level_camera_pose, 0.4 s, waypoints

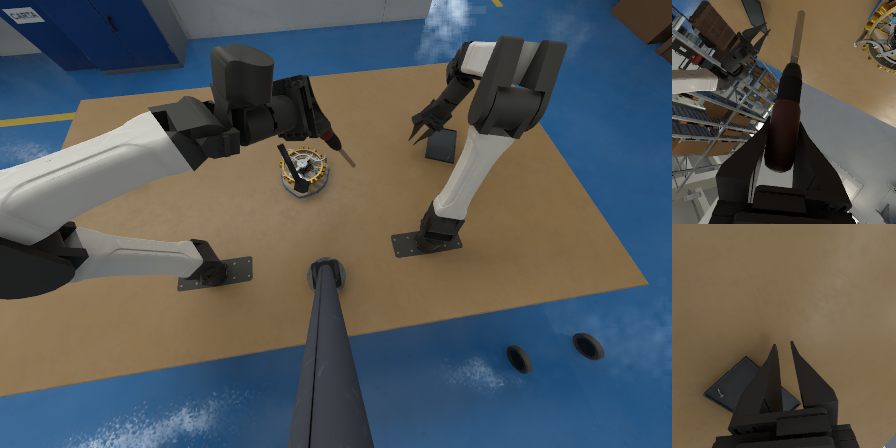R 253 567 536, -26 96 2, -70 -21 68, 18. L -34 363 380, 55 39 74, -82 43 38, 34. Camera 621, 0 92 39, 100 0 0
R563642384474596502430479568018 L492591345555539574418543538034

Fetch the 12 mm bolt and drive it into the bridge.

R594642378499600501423499564018 L492591345555539574418543538024
